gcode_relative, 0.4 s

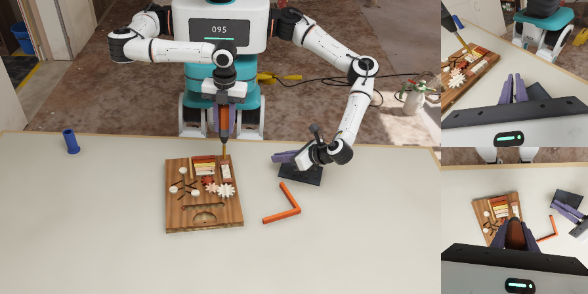R 410 33 219, 0 0 -100, 17 99 0, 33. L 373 215 69, -50 -64 -59, -78 62 -1, 7. Base. Camera 1364 77 975, -75 -4 -66, -6 100 0

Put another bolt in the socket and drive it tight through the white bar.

T1 G91 G1 X19.4 Y-63.2 Z-15.0 A0.0 B0.0 C0.0 S23.5
T2 G91 G1 X-10.7 Y52.6 Z-10.1 A20.3 B-16.0 C-17.5 S8.7
